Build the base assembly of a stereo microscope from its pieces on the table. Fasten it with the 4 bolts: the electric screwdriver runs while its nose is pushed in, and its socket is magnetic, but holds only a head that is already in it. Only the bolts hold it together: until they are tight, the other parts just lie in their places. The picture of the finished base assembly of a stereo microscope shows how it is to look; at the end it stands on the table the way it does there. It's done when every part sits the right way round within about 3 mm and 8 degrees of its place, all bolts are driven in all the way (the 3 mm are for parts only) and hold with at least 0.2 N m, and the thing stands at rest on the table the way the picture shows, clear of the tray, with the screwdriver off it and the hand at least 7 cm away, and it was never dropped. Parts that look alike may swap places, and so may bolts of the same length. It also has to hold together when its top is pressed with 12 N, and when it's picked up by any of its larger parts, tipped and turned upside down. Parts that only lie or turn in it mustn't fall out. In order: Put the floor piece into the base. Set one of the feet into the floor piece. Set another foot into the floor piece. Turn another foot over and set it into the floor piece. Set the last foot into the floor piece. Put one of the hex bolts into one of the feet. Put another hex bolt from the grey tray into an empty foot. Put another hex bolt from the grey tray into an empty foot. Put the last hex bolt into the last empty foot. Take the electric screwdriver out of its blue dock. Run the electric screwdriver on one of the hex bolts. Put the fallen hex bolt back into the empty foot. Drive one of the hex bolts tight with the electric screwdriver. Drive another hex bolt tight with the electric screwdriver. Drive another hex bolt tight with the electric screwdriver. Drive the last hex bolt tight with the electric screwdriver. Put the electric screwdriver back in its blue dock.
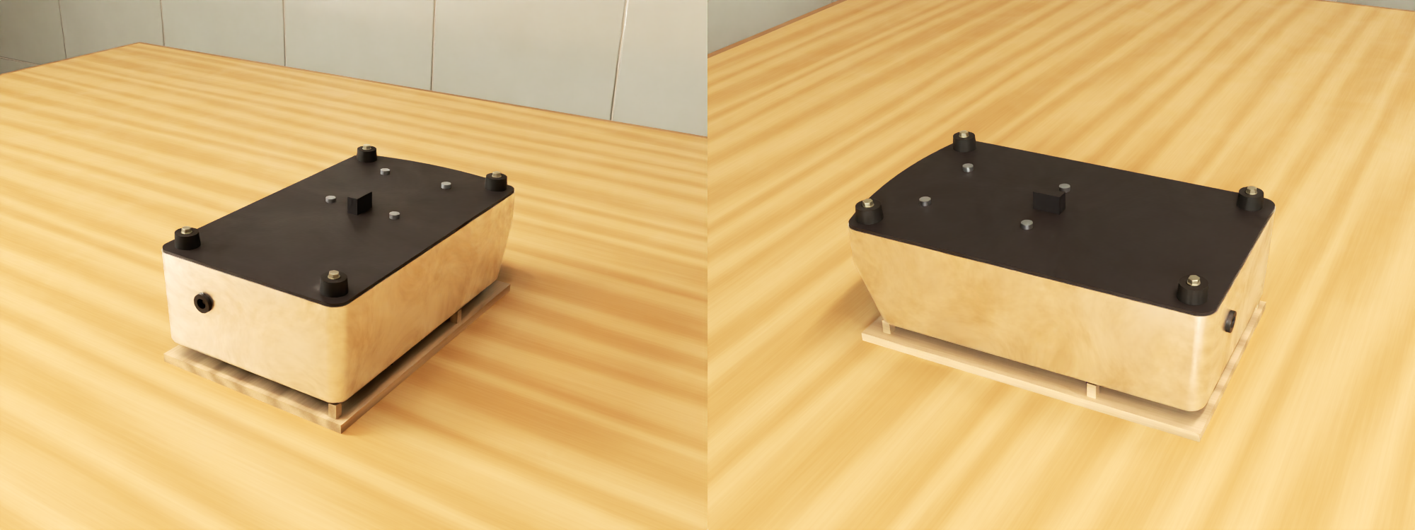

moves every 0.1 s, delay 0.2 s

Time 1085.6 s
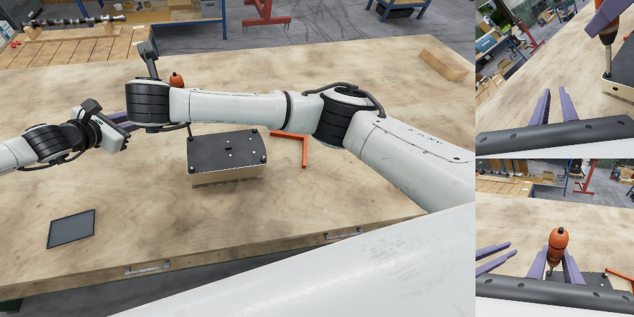C555 R463592364494563578600500508032e542560315 L428612370529551581581532450022e380547253 E484555

hold
hold
hold
hold
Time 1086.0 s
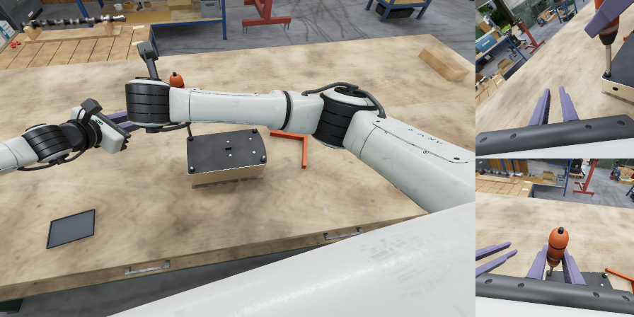C555 R463592364494563578600500508032e542560315 L428612370529551581581532450022e380547253 E484555

hold
hold
hold
hold
